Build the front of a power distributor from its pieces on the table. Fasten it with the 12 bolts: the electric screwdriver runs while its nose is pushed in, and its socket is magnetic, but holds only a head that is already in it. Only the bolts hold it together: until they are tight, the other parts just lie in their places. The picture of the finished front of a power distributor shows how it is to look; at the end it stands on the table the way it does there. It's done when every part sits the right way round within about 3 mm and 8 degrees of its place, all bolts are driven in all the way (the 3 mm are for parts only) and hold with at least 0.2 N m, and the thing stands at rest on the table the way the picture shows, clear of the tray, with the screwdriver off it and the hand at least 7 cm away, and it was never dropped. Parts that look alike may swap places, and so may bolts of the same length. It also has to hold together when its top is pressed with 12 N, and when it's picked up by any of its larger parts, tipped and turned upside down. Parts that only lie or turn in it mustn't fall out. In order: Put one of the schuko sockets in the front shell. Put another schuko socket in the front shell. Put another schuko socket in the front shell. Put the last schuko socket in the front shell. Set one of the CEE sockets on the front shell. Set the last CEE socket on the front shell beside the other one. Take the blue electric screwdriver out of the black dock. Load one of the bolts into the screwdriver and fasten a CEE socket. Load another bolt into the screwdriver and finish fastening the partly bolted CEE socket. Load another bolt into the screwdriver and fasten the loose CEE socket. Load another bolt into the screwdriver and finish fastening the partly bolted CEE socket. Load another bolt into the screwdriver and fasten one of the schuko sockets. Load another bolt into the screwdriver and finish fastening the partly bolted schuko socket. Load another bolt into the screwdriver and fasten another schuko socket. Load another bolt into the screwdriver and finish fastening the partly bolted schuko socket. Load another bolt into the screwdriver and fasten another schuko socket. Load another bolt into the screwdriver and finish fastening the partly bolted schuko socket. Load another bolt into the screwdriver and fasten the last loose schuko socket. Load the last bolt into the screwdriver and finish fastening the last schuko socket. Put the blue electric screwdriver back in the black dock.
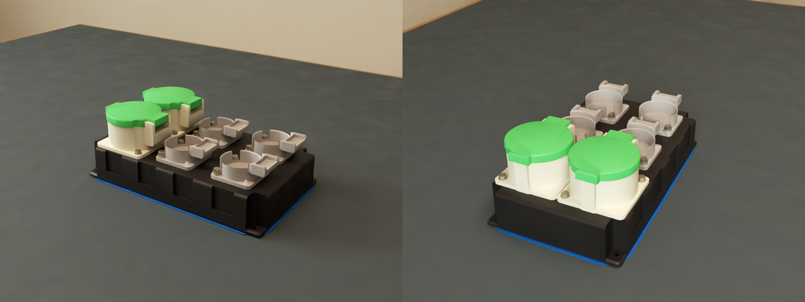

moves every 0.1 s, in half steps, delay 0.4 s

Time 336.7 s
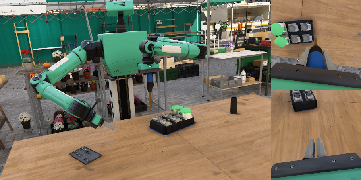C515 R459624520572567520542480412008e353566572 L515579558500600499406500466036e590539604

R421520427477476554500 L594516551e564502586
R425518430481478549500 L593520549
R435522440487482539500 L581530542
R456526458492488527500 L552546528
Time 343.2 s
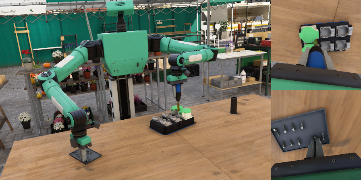C515 R426646488500600500572500430003e371561557 L555602578502600500406502466036e620549643

hold
L500508500
L500508500
L500508500
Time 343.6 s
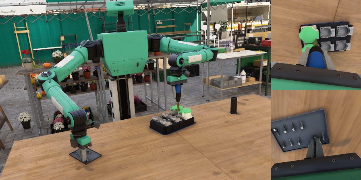C515 R426646488500600500572499430003e371561557 L554603578503600500406502466036e620550643

hold
hold
L501508502
hold
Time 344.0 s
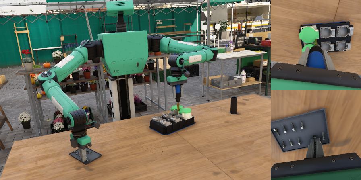C515 R426646488500600500572499430003e371561557 L554604578503600500406503466036e619550643

L499508503
L500508504
hold
L500508504
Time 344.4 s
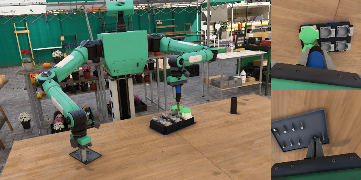C515 R426646488500600500572499430002e371561557 L555604578503600500406502466036e619550643

L500508504
L500508504
L500508504
hold
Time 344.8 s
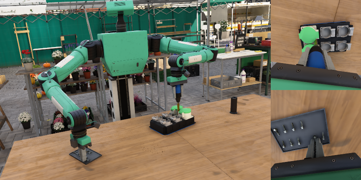C515 R426646488500600500572499430003e371561557 L555604578502600499406502466036e620550643

L499508503
L501510502
hold
L501508502
